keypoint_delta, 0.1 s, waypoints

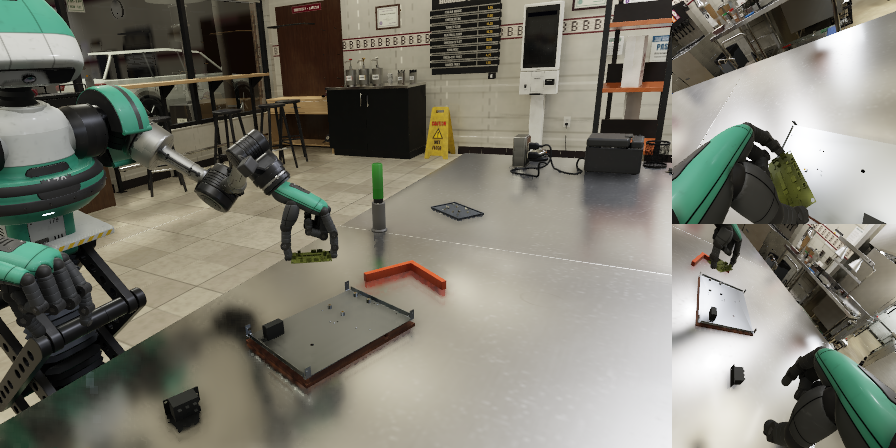R -368 293 537, 17 99 1, 98 -17 5, 30, tips 16 15 125, 15 77 125, 6 44 74, -10 40 66, -22 39 59. L -67 337 831, 0 99 -16, -100 1 3, 47, tips 16 -5 125, 15 -87 126, 6 -45 63, -10 -43 56, -22 -42 51. Base. Camera 484, -2 32 95, 100 6 0

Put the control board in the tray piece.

R500500500504499500495500500i501499500m500500500r500500500l500500499 L525523513530500483498499513t499490500i501509500m500500500r500501501l500501500 B500500500
